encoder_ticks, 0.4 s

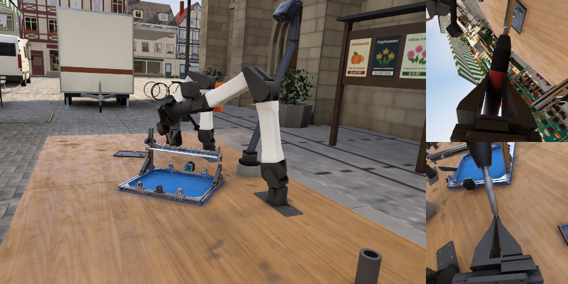R joints -41 2 140 66 40 63, 265 -273 86, 28 77 -57, 91 -41 -12, 2. L joints 60 12 107 -16 94 42, 323 -181 207, 55 -80 -23, 54 56 -63, 31. Camera 655 1112 408, -39 -90 -21, -92 39 5
1579,2067,3645,2798,2504,2768,2,2725,2182,3269,1872,3117,2521,31

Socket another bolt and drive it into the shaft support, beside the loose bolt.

1592,2034,3636,2800,2535,2805,0,2725,2182,3269,1871,3117,2521,21
